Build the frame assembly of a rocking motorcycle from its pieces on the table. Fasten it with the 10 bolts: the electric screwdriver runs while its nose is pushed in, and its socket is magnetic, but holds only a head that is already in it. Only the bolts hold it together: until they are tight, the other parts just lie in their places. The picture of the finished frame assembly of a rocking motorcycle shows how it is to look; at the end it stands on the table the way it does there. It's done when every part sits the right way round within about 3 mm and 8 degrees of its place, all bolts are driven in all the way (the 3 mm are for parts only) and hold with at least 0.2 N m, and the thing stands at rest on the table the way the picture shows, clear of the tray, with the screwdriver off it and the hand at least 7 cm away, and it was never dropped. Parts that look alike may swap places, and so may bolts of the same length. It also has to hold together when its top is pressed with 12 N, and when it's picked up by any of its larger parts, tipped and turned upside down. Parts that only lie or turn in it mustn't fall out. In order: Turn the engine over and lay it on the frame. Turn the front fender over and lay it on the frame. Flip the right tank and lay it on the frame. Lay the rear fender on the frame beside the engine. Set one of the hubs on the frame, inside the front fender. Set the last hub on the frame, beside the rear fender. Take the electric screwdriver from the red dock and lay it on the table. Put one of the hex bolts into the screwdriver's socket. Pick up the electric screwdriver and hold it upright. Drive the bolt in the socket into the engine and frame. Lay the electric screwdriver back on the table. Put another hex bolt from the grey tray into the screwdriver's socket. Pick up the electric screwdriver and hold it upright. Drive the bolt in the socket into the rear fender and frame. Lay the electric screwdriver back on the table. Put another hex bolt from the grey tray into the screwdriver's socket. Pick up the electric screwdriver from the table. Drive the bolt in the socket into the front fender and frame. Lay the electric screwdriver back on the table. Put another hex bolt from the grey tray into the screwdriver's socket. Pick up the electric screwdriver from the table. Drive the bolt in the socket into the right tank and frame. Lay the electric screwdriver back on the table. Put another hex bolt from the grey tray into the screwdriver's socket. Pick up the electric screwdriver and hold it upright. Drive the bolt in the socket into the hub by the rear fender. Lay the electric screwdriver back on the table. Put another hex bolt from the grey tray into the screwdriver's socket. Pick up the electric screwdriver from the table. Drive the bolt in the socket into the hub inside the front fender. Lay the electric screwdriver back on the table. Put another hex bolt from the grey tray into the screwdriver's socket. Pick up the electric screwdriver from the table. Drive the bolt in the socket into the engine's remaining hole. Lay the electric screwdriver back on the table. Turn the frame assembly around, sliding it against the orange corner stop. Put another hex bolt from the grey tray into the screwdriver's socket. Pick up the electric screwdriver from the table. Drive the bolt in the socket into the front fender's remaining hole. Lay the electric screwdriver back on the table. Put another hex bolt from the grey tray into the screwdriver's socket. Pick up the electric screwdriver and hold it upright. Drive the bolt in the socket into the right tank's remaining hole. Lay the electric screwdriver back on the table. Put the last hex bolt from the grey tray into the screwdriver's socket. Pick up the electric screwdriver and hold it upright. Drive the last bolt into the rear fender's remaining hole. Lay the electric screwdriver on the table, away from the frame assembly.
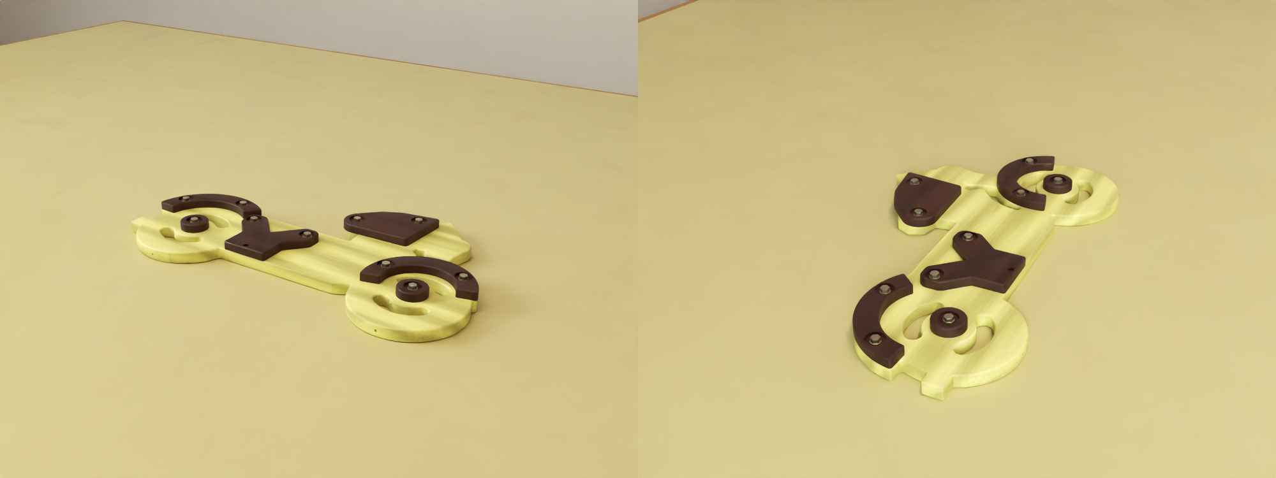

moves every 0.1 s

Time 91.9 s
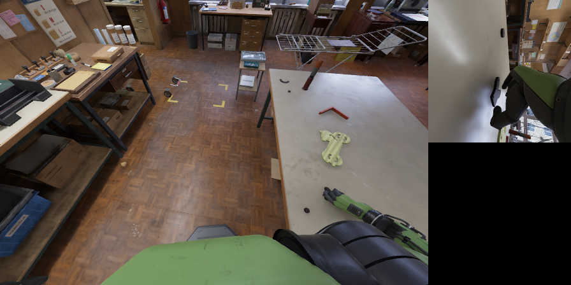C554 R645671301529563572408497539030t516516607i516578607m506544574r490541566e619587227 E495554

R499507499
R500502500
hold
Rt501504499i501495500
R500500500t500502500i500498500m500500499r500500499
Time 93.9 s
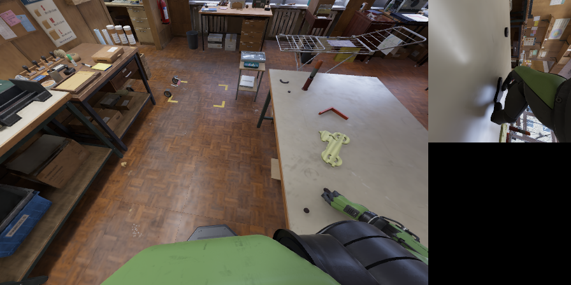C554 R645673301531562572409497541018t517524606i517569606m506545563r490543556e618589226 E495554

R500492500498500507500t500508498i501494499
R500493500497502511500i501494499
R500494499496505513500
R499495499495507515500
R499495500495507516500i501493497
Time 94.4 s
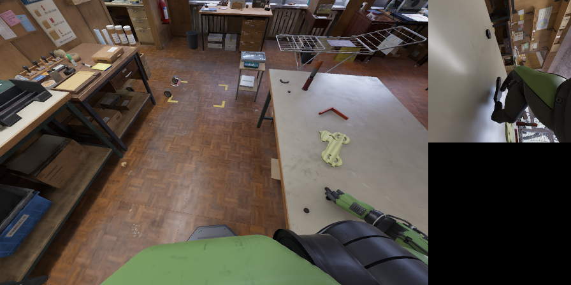C554 R645670300521573565415481549017t517526606i517569608m506545563r490543556e620586228 E495554

R499496500495507516500
R499496499495508516500t501506498
R498496499495508516500
R498497499495508516500
R498497500495508515500
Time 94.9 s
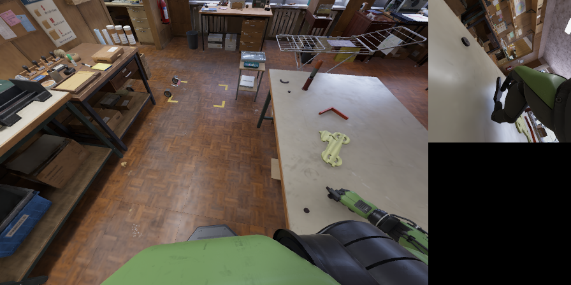C554 R644668299507583556431464563017t517525606i517569608m506545563r490543556e620586229 E495554

R498498501496508516500
R498498501496508516500
R498498500495508516500
R498498500495508515500
R498498501496509516500
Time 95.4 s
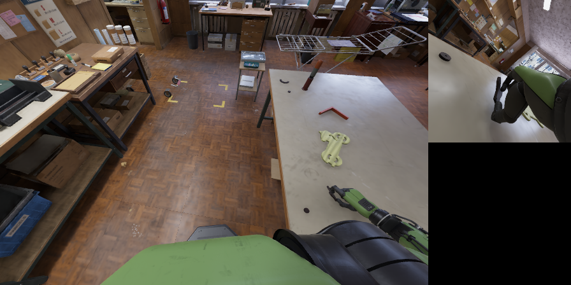C554 R642667299491587548454453575017t517525606i517569608m506545563r490543556e620588229 E495554

R498499501496509516500
R498499501496509515500
R498499501495508515500
R498499501496509516500
R498500501496509516500
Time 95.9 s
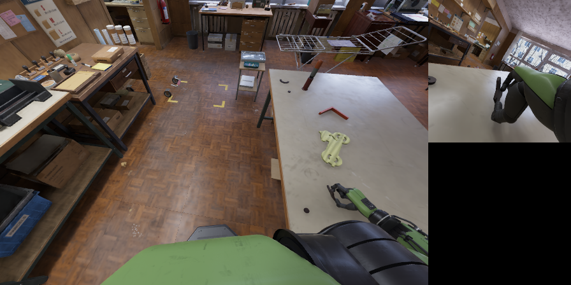C554 R641667300473585545481450584017t517525606i517569608m506545563r490543556e618590230 E495554

R498500501496509515500
R498500501496508515500
R498500502496509516500
R499500502496509516500
R499501502496509515500
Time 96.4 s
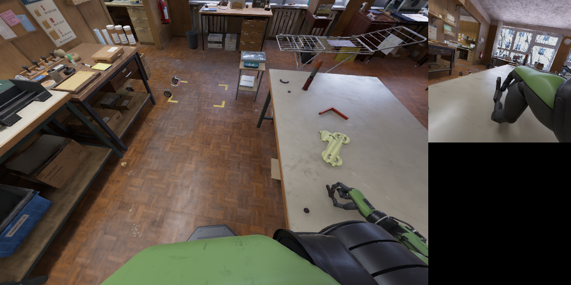C554 R639666300457579544509455589017t517525606i517569608m506545563r490543556e617593231 E495554

R499501502496509515500
R499500502497509516500
R499500502497509516500
R499500502497508516500
R500500502497508516500
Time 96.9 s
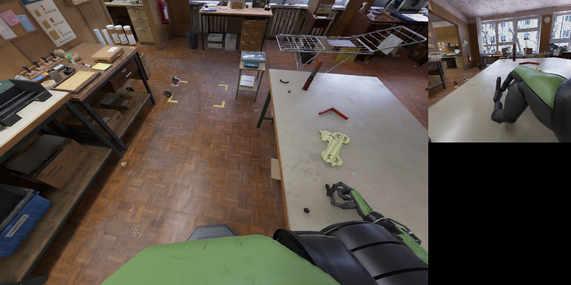C554 R638666302442567547534467588017t517525606i517569608m506545563r490543556e615596231 E495554

R500500502497508516500
R500501502497508516500
R500500503497508516500
R501500502497508516500
R501501502497508516500
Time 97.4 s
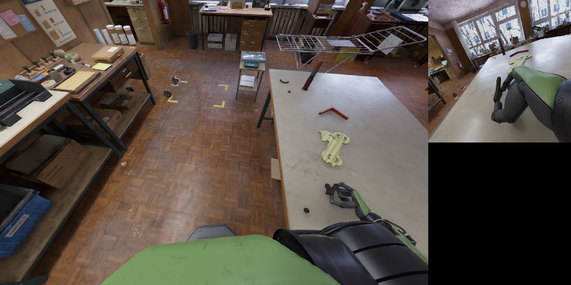C554 R639666303432551553554485583017t517525606i517569608m506545563r490543556e613598232 E495554

R501501502497508516500
R501501502498507515500
R501501502498507512500
R503503500498505509500i501493497
R506504496498504503500
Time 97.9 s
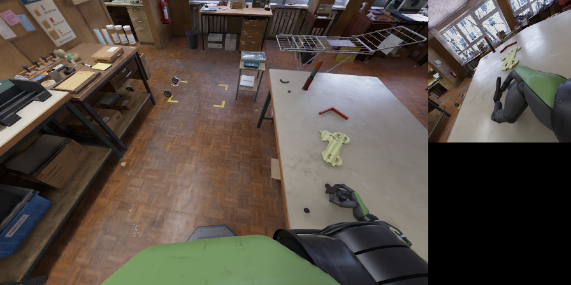C554 R639666303429538559564502576017t517525606i517569608m506545563r490543556e612600233 E495554

R508505493498503499500
R506504493498502497500
R504504495497501496500
R503503497497500496500
R502501499497500496500
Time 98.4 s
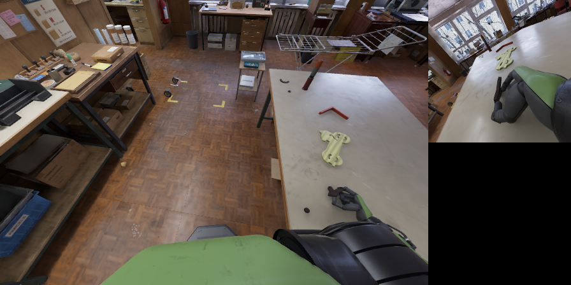C554 R642668301432545559566501575017t517525606i517569607m506545563r490543556e612600233 E495554

R501500499497499496500t500506498
R501500499497499497500
R501501499497499497500
R501501500498499497500t500503499i500496498
Rt500501500i500499500
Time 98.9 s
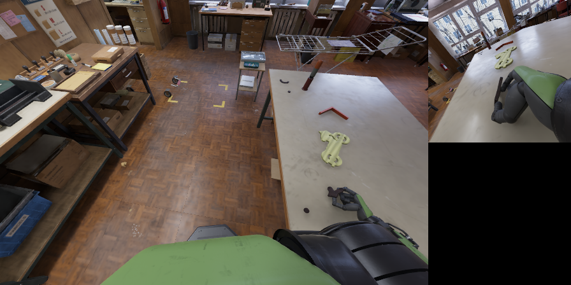C554 R643669301434551555565501576017t516525606i517569607m506545563r490543556e613598231 E495554

Rt500499500i500502500
Rt500497500i500503500
Rt500491501i499509500m500499504r500499503
Rt499491502i498509502m500499506r500498506
Rt499493502m500500506r500498508
